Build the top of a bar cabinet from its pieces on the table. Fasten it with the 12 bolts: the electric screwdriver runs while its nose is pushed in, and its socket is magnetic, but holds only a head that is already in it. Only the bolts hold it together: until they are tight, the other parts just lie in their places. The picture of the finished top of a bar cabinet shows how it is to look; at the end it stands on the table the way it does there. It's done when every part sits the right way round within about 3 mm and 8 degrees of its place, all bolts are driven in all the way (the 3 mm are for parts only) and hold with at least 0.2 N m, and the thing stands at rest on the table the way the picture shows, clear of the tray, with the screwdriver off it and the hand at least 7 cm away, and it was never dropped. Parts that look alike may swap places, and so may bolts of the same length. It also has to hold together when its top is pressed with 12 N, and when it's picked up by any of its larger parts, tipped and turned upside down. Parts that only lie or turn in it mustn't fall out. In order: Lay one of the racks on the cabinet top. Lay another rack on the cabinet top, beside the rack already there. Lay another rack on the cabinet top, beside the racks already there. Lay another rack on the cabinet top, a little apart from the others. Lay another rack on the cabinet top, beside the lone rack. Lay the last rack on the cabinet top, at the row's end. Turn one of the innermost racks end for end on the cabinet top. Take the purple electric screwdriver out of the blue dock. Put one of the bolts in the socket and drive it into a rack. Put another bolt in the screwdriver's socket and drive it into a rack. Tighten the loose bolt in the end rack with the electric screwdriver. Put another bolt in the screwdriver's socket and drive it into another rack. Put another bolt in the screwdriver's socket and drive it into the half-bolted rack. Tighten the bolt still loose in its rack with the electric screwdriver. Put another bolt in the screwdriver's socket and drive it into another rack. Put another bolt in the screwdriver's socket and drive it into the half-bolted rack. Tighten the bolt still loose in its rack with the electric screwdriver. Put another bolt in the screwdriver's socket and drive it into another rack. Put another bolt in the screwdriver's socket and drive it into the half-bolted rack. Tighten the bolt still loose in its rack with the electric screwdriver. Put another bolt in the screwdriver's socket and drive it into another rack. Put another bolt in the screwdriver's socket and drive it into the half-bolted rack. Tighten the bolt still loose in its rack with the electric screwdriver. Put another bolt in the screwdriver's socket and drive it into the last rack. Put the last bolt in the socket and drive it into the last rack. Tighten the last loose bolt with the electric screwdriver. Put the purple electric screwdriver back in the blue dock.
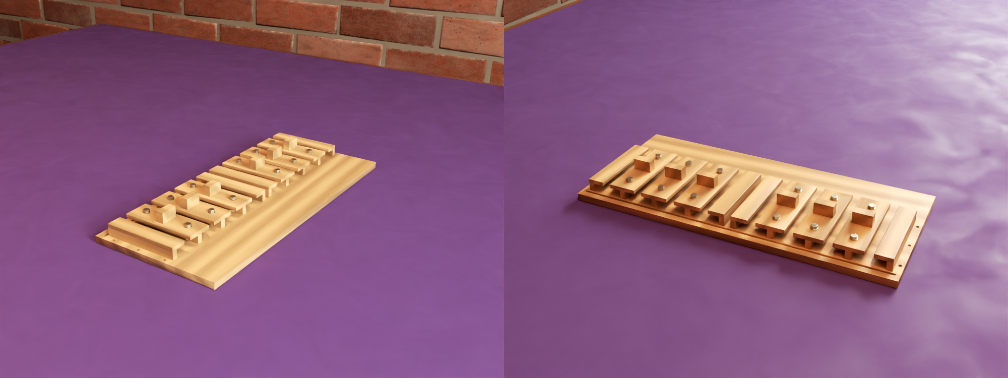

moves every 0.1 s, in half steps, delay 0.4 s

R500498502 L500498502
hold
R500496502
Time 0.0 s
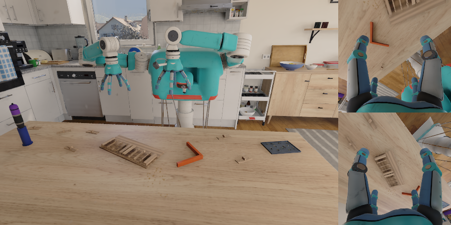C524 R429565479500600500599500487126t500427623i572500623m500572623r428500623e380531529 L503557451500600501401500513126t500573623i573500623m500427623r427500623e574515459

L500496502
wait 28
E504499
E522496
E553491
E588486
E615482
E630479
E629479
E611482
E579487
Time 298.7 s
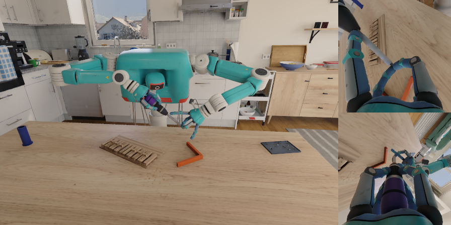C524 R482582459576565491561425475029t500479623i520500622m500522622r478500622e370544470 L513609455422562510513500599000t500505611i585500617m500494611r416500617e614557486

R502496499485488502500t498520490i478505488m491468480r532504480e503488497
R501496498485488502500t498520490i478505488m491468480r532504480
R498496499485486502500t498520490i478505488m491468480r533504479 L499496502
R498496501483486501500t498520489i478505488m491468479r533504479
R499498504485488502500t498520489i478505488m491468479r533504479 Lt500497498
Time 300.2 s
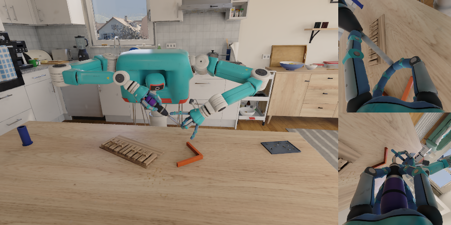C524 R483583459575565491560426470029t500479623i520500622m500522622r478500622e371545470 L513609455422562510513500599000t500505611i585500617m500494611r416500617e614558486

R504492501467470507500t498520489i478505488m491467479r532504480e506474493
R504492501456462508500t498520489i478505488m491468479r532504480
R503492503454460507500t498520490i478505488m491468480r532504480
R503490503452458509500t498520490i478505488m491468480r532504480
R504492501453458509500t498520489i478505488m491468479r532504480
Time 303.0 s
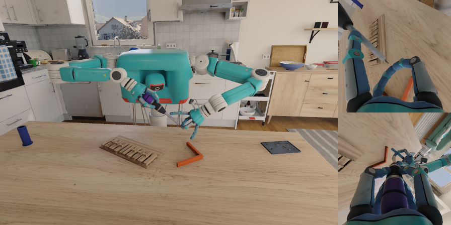C524 R480580458575565491562425475029t500479623i520500622m500522622r478500622e368541471 L513610455422562510513500599000t500504610i585500617m500495610r416500617e614558486

Rt498520489i478505488m491468480r533505479
R495496503t498520489i478505488m491468480r533505479 L502494501t500499499i501500499m500502498r499500500
R489498503t498520490i478505488m491468480r533505479 L506492500t500503500i505500496m500498499r494500496
R476500503501500502500t498520490i478505488m491468480r533505479 L515486500t500508501i510500493m500494501r490500493
R461496505502500507500t498520490i478505488m491468480r533505479 L525480499501500498500t500509501m500492501r490500492
R446490505502500515500t498520490i478505488m491468480r533505479 L540480499506496495500i507500495r492500494
R439482503501500523500t498520489i478505488m491468479r533505479 L557486498511490491500i503500497
R437480502504500530500t498520489i478505488m491468479r533505479 L574496497515484484500i502500498
R437480502505500533500t498520489i478505488m491468479r533505479e486444519 L587504496521478479500
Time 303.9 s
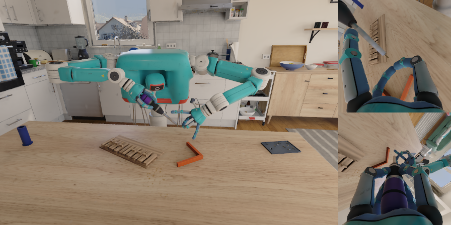C524 R476581459574566491563427474029t500479623i520500622m500522622r478500622e366541472 L515608455422562510513500599003t500508611i591500613m500492610r410500613e615557487

R437482500505500533500t498520490i478505488m491468480r533505479 L593508494524474476500i503500497e512438531
R439484501504500530500t498520490i478505488m491468480r533505479 L597512495524472474500
R442484500504500530500t498520490i478505488m491468480r533505479 L597512495522470473500i502500498
R441494501505500533500t498520490i478505488m491468480r533505479 L598514500522468475500
R444492498503500532500t498520489i478505488m491468479r533505479 L597508497520468475500
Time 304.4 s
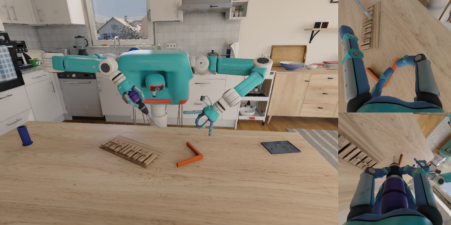C524 R459578459556583494579445472029t500479623i520500622m500522622r478500622e359530478 L534608453429570508498486599013t500513611i594500611m500487611r403500608e620545495

R444494500503500532500t498520489i478505488m491468479r533505478 L597510497520468475500
R446496501506500531500t498520489i478505488m491468480r533505478 L597510495518468474500i502500498
R448500501506500531500t498520489i478505488m491468480r533505479 L599510496516466475500
R450504500504500530500t498520489i478505488m491468480r533505479 L597510497516464475500
R453510503502500528500t498520490i478505488m491469481r533505479 L597512497514464475500i502500498
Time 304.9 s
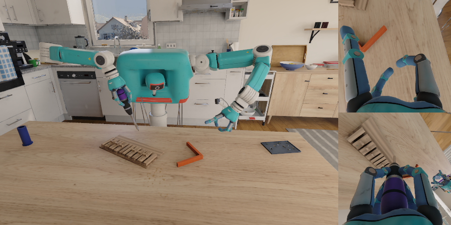C524 R443577459530595497591471471029t500479623i520500622m500522622r478500622e358520481 L560611452446584506465471589013t500513611i593500611m500487611r403500608e621531502

R464514502502500521500t498520489i478505488m491469480r533505478 L599512496512464474500
R479520502500500513500t498520489i478505488m491469480r533505478 L599512496509464476500i502500498
R491520502500500506500t498520489i478506488m491469480r533505478 L599510496507462475500i502500498
R498516501t498520490i478506488m491469481r533505479 L597512495507462475500i502500498
R499506502t498520490i478506488m491469481r533505479 L597512495505460476500
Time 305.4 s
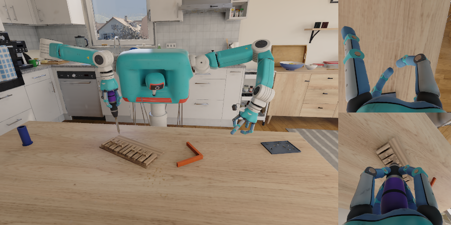C524 R429579459504600501595497470029t500479623i520500622m500522622r478500622e359517482 L587616451464593504432471567013t500513611i592500612m500487611r403500608e621525506

Rt498520489i478506488m491469480r533505478 L596512493502460478500
Rt498520489i478506488m491469480r534505478 L596512493502462478500
Rt498520489i478506488m491469480r533505478 L589512495502464478500
Rt498520490i478506488m491469481r533505479 L573510499499470481500
Rt498520490i478506488m491469481r533505479 L550506500498480487500
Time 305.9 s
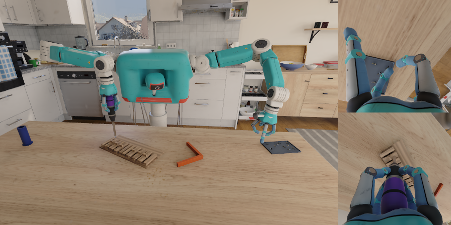C524 R427584459499600501595501470029t500479623i520500622m500522622r478500622e359519481 L614620449484599502408485536013t500513611i590500614m500487611r403500608e621524507

Rt498519489i478506488m491469480r533505478 L527500500498488493500
Rt498520489i478506488m491469480r534505478 L511498499
Rt498520489i478506488m491469480r533505478
Rt498519490i478506488m491469481r533505479
Rt498519490i478506488m491469481r533505479
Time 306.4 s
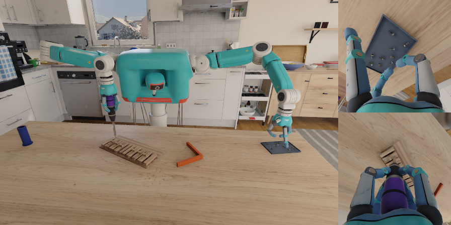C524 R427584459499600501595501470029t500479623i520500622m500522622r478500622e359519481 L633623448499600500401499510013t500513611i590500614m500487611r403500608e621528506

Rt498519490i478506488m491469481r533505478
Rt498519490i478506488m491469481r534505478
Rt498519490i478506488m491469481r533505478
Rt498519490i478506488m491469481r533505479
Rt498519490i478506488m491469481r533505479
Rt498519490i478506488m491469481r533505478
Rt498519490i478506488m491469481r534505478 L501496502
Rt498519490i478506488m491469481r533505478
Rt498519490i478506488m491469481r533505479
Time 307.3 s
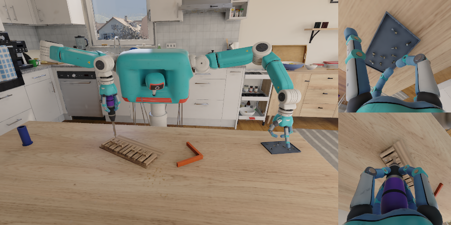C524 R427584459499600501595501470029t500479623i520500622m500522622r478500622e359519481 L634623447500600500400500509013t500513611i590500614m500487611r403500608e622528506

Rt498519490i478506488m491469481r533505479
Rt498519490i478506488m491469481r533505478
Rt498519490i478506488m491469481r534505478
Rt498519490i478506488m491469481r533505478
Rt498519490i478506488m491469481r533505479
Rt498519490i478506488m491469481r533505479
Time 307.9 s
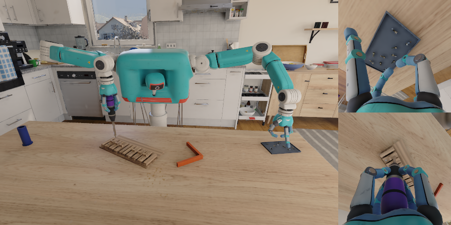C524 R427584459499600501595501470029t500479623i520500622m500522622r478500622e359519481 L634623448500600500400500509013t500513611i590500614m500487611r403500608e622528506

Rt498519490i478506488m491469481r533505478
Rt498519490i478506488m491469481r534505478
R500498500t498519490i478506488m491469481r533505478
R500502500t498519490i478506488m491469481r533505479
R502504501t498519490i478506488m491469481r533505479
R502504501t498519490i478506488m491469481r533505478
R501506502t498519490i478506488m491469481r534505478
R499506502t498519490i478506488m491469481r533505478
R499504502t498519490i478506488m491469481r533505479
R502502501t498519490i478506488m491469481r533505479
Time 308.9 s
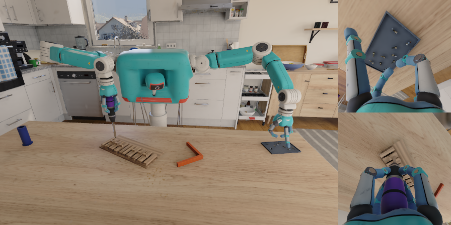C524 R427586459499600501595501470029t500479623i520500622m500522622r478500622e359520480 L634623448500600500400500509013t500513611i590500614m500487611r403500608e622528506

R502502501t498519490i478506488m491469481r533505478
Rt498519490i478506488m491469481r534505478
R499498502t498519490i478506488m491469481r533505478
R499498504t498519490i478506488m491469481r533505479
R499498504t498519490i478506488m491469481r533505479
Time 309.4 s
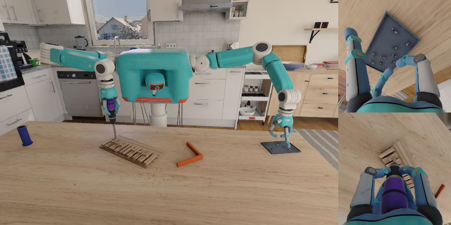C524 R427588459499600501595501470029t500479623i520500622m500522622r478500622e359521480 L634623448500600500400500509013t500513611i590500614m500487611r403500608e622528506

R498498501t498519490i478506488m491469480r533505478
R499498502t498519490i478506488m491469481r533505478
R499498502t498519490i478506488m491469481r533506478
R499498502t498519490i478506488m491469481r533506478
R500500500t498519490i478506488m491469481r533506478
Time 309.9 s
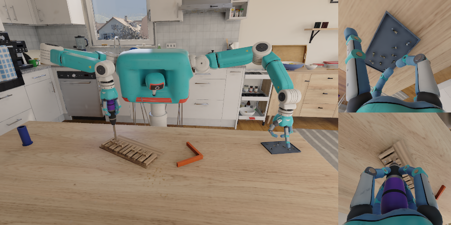C524 R427590459499600501595501470029t500479623i520500622m500522622r478500622e359522480 L634623448500600500400500509013t500513611i590500614m500487611r403500608e622528506

R499496502t498519490i478506488m491469481r533506479
R499494502t498519490i478506488m491469481r533506479
Rt498519490i478506488m491469481r533506479
Rt498519490i478507488m491469481r533506479
Rt498519490i478507488m491469481r533506479
Rt498519490i478507488m491469481r533506479
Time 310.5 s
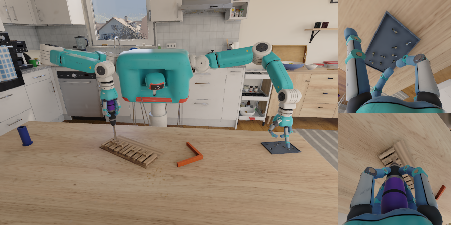C524 R426590459499600501595501470029t500479623i520500622m500522622r478500622e359522480 L634623448500600500400500509013t500513611i590500614m500487611r403500608e622528506

Rt498519490i478507488m491469481r533506479
Rt498519490i478507488m491469481r533506479
Rt498519490i478507488m491469481r533506479
Rt498519490i478507488m491469481r533506479
Rt498519490i478507488m491469481r533506479
Rt498519490i478507488m491469481r533506479
Rt498519490i478507488m491469481r533506479
Rt498519490i478507488m491469481r533506479
Rt498519490i478507488m491469481r533506479
Rt498519490i478507488m491469481r533506479
Rt498519490i478507488m491469481r533506479
Rt498519490i478507488m491469481r533506479
Rt498519490i478507488m491469481r533506479
Rt498519490i478507488m491469481r533506479
R502492501t498519490i478507488m491469481r533506479
Rt498519490i478507488m491469481r533506479
Rt498519490i479507488m491469481r533506479
R499492502t498519490i479507488m491469481r533506479
R499494502t498519490i479507488m491469481r533506479
R499496502t498519490i479507488m491469481r533506479
R501498502t498519490i479507488m491469481r533506479
